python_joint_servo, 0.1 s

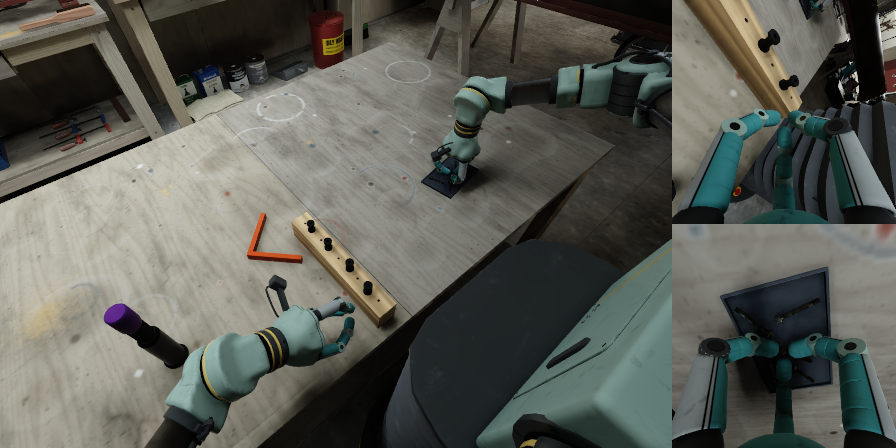R joints 74 56 -95 84 -122 85 -140, 506 -403 9, 0 0 -100, 82 -58 0, 13, tips 0 -15 132, 12 7 132, -13 7 132. L joints 47 64 -75 124 -83 40 -68, 345 109 93, 1 -85 -53, 1 -53 85, 11, tips 0 14 147, 12 -6 147, -12 -6 146. Torso joints 340. Base. Camera 151 245 661, 51 -35 -78, -61 -79 -5
right.servo_j([1.297, 0.980, -1.656, 1.460, -2.124, 1.479, -2.445])
right.gripper.move(0.013)
right.move_thumb(0.000, -0.015, 0.132)
right.move_index(0.012, 0.007, 0.132)
right.move_middle(-0.013, 0.007, 0.132)
left.servo_j([0.812, 1.116, -1.311, 2.165, -1.451, 0.696, -1.180])
left.gripper.move(0.011)
left.move_thumb(0.000, 0.014, 0.147)
left.move_index(0.012, -0.006, 0.147)
left.move_middle(-0.012, -0.006, 0.146)
torso.move(0.340)
base.move(0.000, 0.000, 0.000)

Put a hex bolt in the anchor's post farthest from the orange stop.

right.servo_j([1.280, 0.972, -1.654, 1.447, -2.123, 1.460, -2.442])
right.gripper.move(0.014)
right.move_index(0.013, 0.007, 0.132)
left.servo_j([0.812, 1.116, -1.311, 2.164, -1.450, 0.697, -1.181])
left.gripper.move(0.012)
left.move_index(0.012, -0.007, 0.147)
left.move_middle(-0.012, -0.007, 0.146)
